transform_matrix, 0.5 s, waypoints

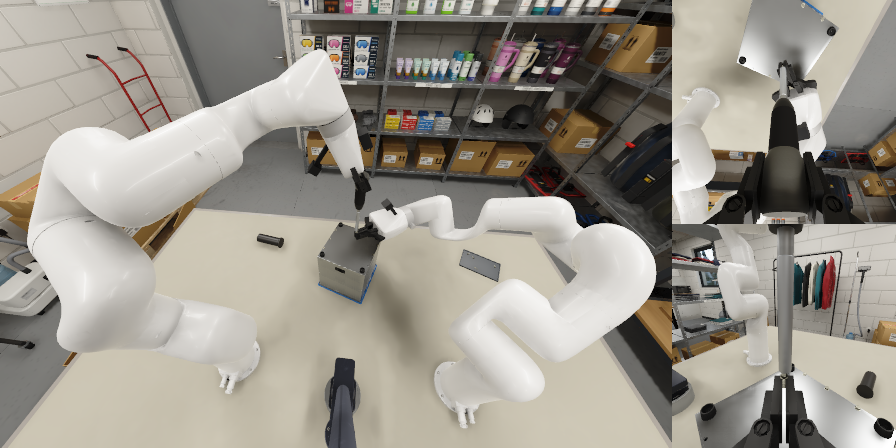R 408 -22 1013, -50 86 -3, 87 50 0, 3. L 399 -4 1228, 6 -42 -91, 99 14 0, 34. Camera -81 9 1568, 68 8 -73, 11 -99 0
right matrix: -0.015 0.865 -0.501 0.408 0.032 0.502 0.865 -0.022 0.999 -0.003 -0.035 1.013; gripper: 0.003
left matrix: -0.126 0.990 0.061 0.399 0.898 0.140 -0.418 -0.004 -0.422 0.002 -0.906 1.228; gripper: 0.034

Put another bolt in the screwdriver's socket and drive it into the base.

right matrix: -0.015 0.867 -0.498 0.408 0.025 0.498 0.867 -0.022 1.000 0.001 -0.029 1.012
left matrix: -0.126 0.990 0.059 0.398 0.897 0.139 -0.419 -0.004 -0.423 0.000 -0.906 1.216; gripper: 0.020
